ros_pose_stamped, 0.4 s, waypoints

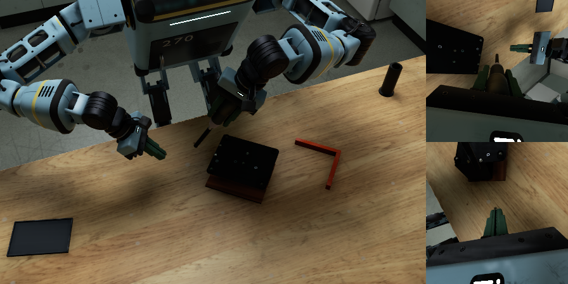R 405 -201 87, 21 57 -79, 90 -43 -7, 2. L 452 -51 223, -17 -46 -87, -56 -68 47, 35. Camera 1156 -321 1022, -61 22 -77, 35 94 -1
right_pose: {position: {x: 0.4051, y: -0.2005, z: 0.0871}, orientation: {x: -0.806, y: -0.496, z: -0.253, w: 0.198}}
right_gripper: {position: 0.0015}
left_pose: {position: {x: 0.4523, y: -0.0507, z: 0.2225}, orientation: {x: 0.917, y: -0.307, z: -0.007, w: 0.252}}
left_gripper: {position: 0.0346}

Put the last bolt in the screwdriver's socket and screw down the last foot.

right_pose: {position: {x: 0.4062, y: -0.1750, z: 0.0755}, orientation: {x: -0.770, y: -0.540, z: -0.279, w: 0.196}}
right_gripper: {position: 0.0000}
left_pose: {position: {x: 0.4417, y: -0.0748, z: 0.1866}, orientation: {x: 0.924, y: -0.172, z: -0.056, w: 0.335}}
left_gripper: {position: 0.0000}
